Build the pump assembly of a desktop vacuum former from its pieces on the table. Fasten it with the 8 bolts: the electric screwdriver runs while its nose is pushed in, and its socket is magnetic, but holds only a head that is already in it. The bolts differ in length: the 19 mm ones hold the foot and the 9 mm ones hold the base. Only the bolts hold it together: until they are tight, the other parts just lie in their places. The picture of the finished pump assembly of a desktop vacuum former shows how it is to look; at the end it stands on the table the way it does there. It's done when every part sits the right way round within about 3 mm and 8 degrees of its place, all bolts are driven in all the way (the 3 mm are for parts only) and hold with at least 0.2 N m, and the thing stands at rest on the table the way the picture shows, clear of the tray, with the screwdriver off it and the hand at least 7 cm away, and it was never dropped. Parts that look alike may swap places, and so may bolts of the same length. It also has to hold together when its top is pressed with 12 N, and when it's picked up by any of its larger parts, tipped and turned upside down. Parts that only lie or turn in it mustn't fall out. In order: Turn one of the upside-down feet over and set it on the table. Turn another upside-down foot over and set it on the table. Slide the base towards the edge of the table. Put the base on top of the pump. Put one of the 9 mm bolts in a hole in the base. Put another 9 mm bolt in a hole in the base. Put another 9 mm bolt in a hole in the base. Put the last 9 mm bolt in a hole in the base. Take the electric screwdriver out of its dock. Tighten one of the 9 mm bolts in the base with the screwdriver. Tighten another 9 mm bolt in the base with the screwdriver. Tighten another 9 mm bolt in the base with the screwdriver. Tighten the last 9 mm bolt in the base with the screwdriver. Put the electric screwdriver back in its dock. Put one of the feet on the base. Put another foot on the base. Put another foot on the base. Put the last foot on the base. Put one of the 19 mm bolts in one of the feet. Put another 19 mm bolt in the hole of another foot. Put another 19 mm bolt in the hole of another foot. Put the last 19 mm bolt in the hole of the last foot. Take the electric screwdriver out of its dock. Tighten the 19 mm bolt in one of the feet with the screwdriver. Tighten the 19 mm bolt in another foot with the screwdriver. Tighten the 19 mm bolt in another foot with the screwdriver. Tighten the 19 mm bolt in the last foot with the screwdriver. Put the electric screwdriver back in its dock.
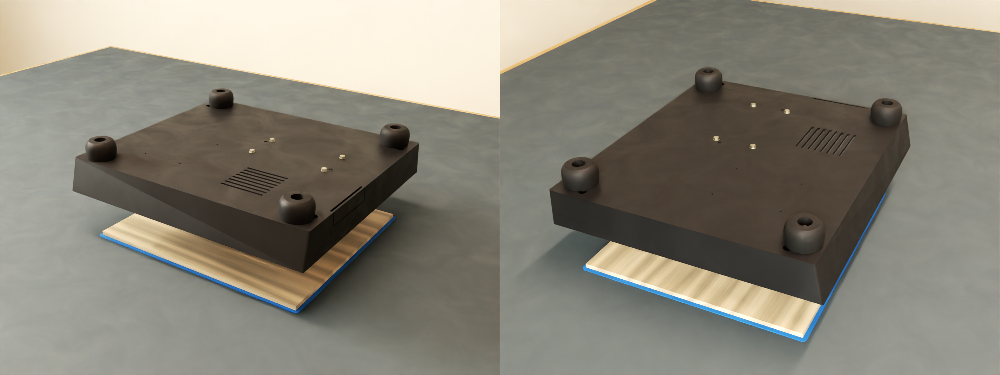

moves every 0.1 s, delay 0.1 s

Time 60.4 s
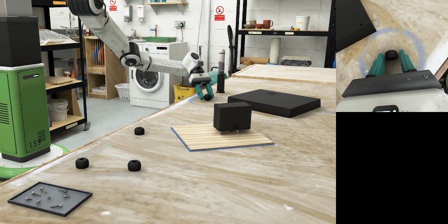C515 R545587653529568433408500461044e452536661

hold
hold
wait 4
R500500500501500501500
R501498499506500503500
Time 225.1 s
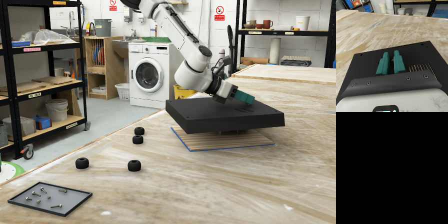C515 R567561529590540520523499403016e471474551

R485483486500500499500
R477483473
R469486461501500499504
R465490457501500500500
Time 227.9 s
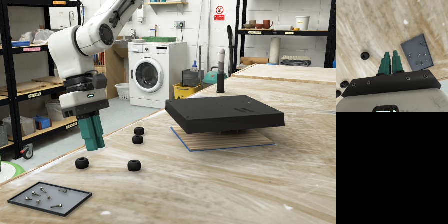C515 R453569428517597486435500424010e467471501

R454520477512517512500
R459521480511516510500
R472517487509512507500
R486512493505507504500
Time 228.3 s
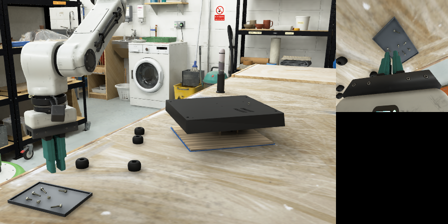C515 R435578419499600501419500441010e455479486

R495506498502503502500
R499502500
hold
hold
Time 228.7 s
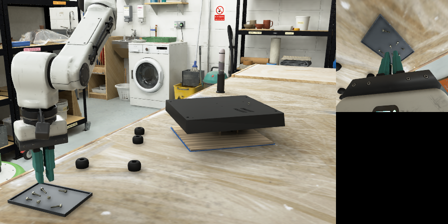C515 R433580418497600504417500445010e453481485

hold
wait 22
R501503498
R504508494
R507512491
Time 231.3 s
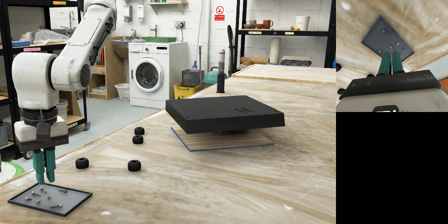C515 R434582416497600504417500445010e451482484

R508515489500499499500
R507514491
R503510495
R502506498
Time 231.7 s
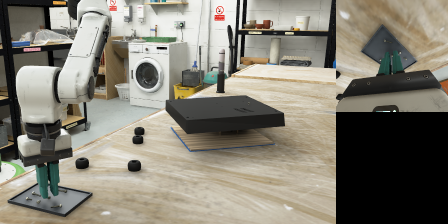C515 R436587413497600505417500444010e447485481

R501506500
R500506500
R499506500
R499504500
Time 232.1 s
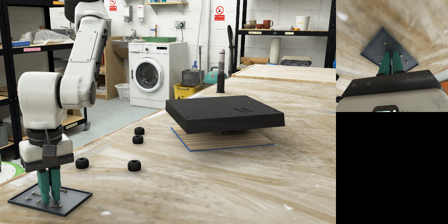C515 R436590413497600504417500444010e444487480

hold
R500501500500500500490
hold
hold
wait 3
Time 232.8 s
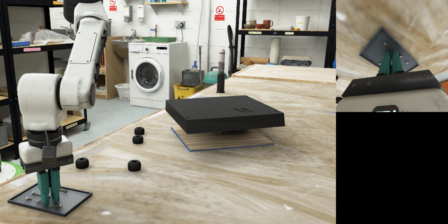C515 R436590413497600504417500444007e444487480

hold
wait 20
R500500501
R501494501e507494501
R502485502
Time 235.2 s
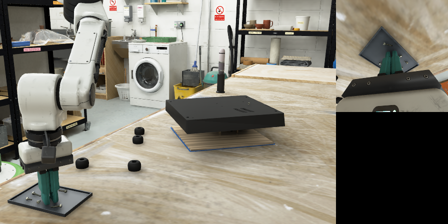C515 R436590413497600504417500444006e444487480

R510473506497500499500
R521467512494499497500
R533468520491499494500e541472536
R540473526488498491500
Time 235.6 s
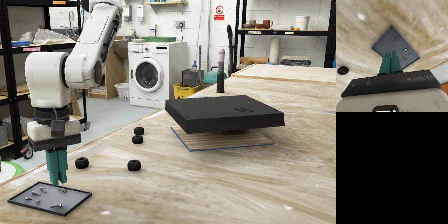C515 R444577418503600496418500443006e459477490

R544477531486497490500
R543480533486495490500
R544482534486494490500
R545484534487493489500e518484551
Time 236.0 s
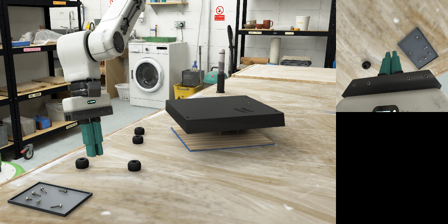C515 R463568431518595476421500438006e472468512

R545486535487493489500
R544487536488493489500
R543488538488493489500
R543488537489492489500
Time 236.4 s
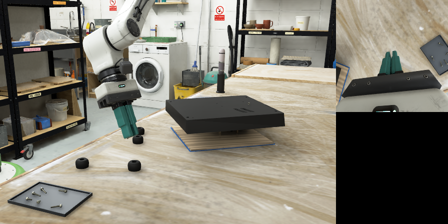C515 R482563447536585462428500431006e476465535

R543488537490492489500
R544489537490492489500
R544490538491492489500
R542490539492491489500
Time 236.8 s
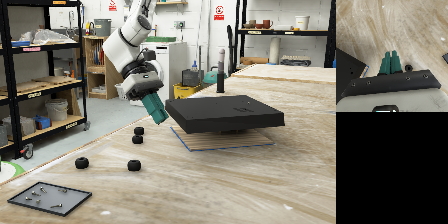C515 R500558462553573456437500423006e472467557

R541491539492491489500
R540492540493491490500
R540493540494491490500e479516535
R540493540494491490500
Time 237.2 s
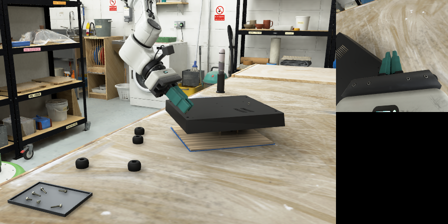C515 R515555477567561457446500416006e467470569

R540493540495491490500
R539493540495491491500
R539495540496491492500
R540495540497490492500
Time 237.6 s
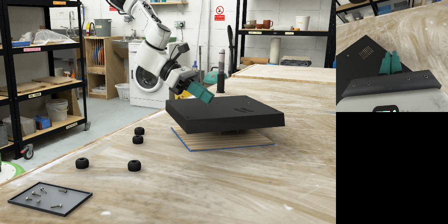C515 R532552494579548462457500410006e459476580

R540496542497490493500
R540497544498490494500
R539498544498490495500
R538499542499489496500
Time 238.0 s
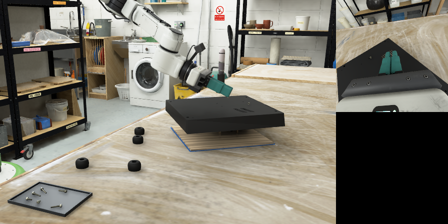C515 R549551512588539473470500404006e454480584

R535504540500489499500
R530508534501490502500
R519511523500492502500
R508512511500495501500
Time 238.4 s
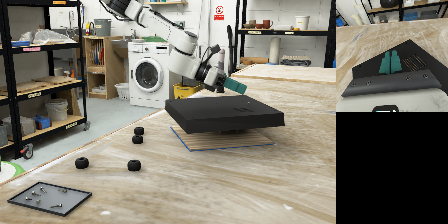C515 R563554529591538487486500401006e456482580

R502509503
hold
hold
hold
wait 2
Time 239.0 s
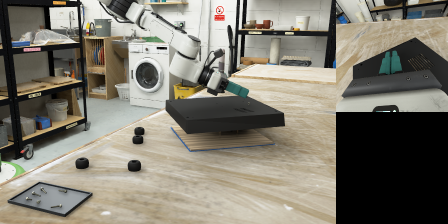C515 R564556529592539489488500401006e456483578

hold
R500500503
R500501509500500501500
R501502515
R501502520
R501504520
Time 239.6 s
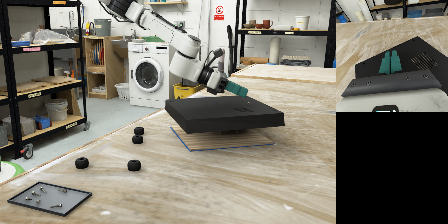C515 R564557534591539489488500401006e455483580

R501507516
R501508509
R500506503
R500503501
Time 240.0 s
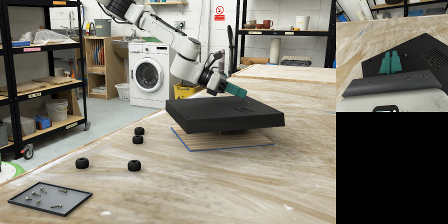C515 R565559539591539488488500401006e454484581

R500502500
R500502500
R499501500
R499501499
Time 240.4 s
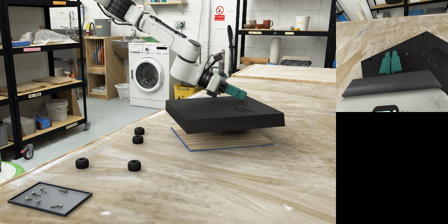C515 R565561540591539489488500401006e453485580

R499500498
R500500497
R502500498
R502500500
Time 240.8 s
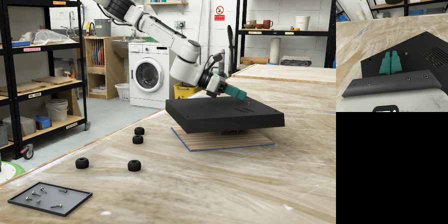C515 R565561539591539489488500401006e454485580

R501501502
hold
R499500502
R498499501
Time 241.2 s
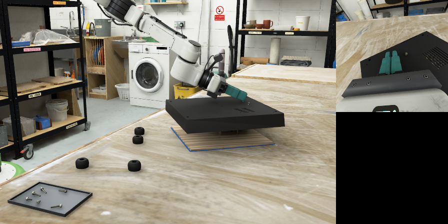C515 R565561539591540488487500401006e454485580

hold
R499500499
hold
R500500499
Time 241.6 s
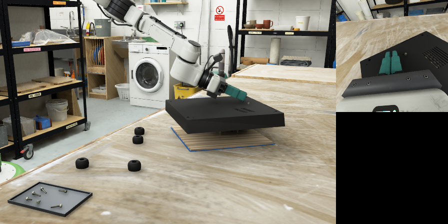C515 R565561539591539489488500401006e453485580

hold
hold
R500500501
hold
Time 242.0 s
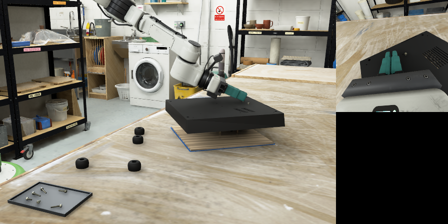C515 R565561539591539489488500401006e454485580

R499500501
hold
hold
hold
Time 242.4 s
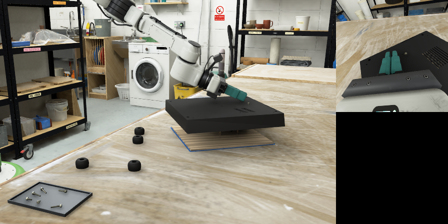C515 R565561539591539489488500401006e453486580

hold
hold
hold
hold
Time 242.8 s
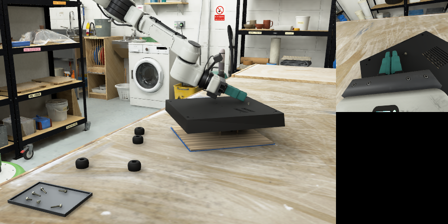C515 R565561539591539488488500401006e453486580

hold
R500500500500500500515
R500500500500500500510
hold
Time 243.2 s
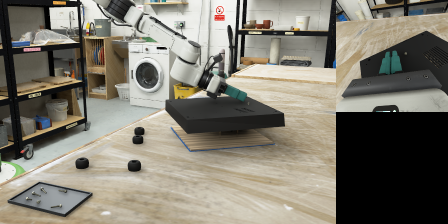C515 R565562539591539488488500401006e453486580

R499499500
hold
R500499500
hold
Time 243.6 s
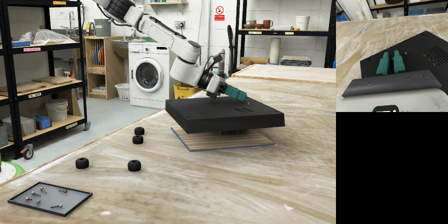C515 R564561540591539489488500401016e453486580

hold
hold
hold
hold
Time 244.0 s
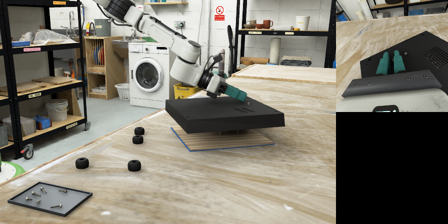C515 R565561539591539488488500401016e453486580

hold
hold
hold
hold
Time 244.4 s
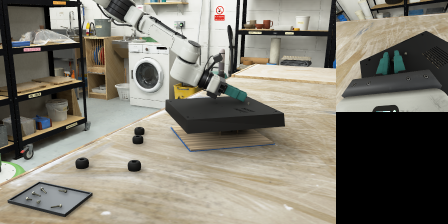C515 R565561539591539488488500401016e453486580

hold
hold
hold
hold
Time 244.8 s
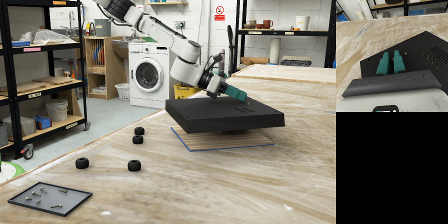C515 R565561539591539488488500401016e453486580

hold
hold
hold
hold
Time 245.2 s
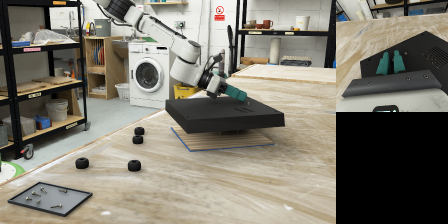C515 R565561539591539488488500401016e453486580

hold
hold
hold
hold
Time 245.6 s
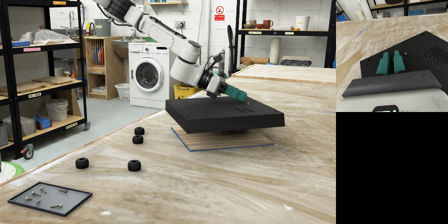C515 R565561539591539488488500401016e453486580

hold
hold
hold
hold
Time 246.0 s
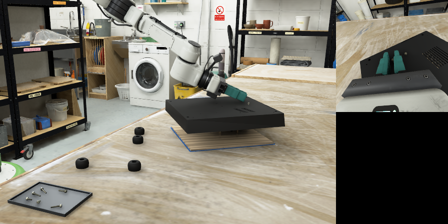C515 R565561539591539488488500401016e453486580

hold
hold
hold
hold
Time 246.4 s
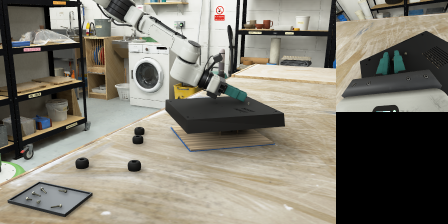C515 R565561539591539488488500401016e453486580

hold
hold
hold
hold
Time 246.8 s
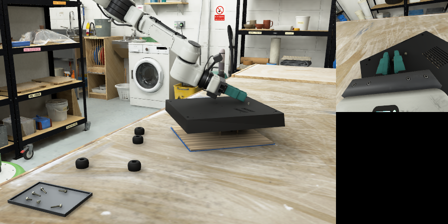C515 R565561539591539488488500401016e453486580

hold
hold
hold
hold
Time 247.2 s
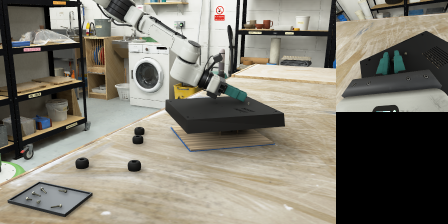C515 R565561539591539488488500401016e453486580

hold
hold
hold
hold
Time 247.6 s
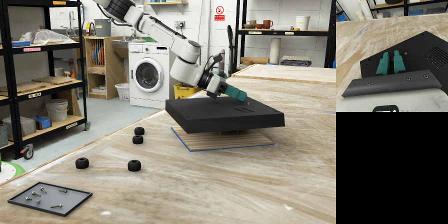C515 R565561539591539488488500401016e453486580

hold
hold
hold
hold
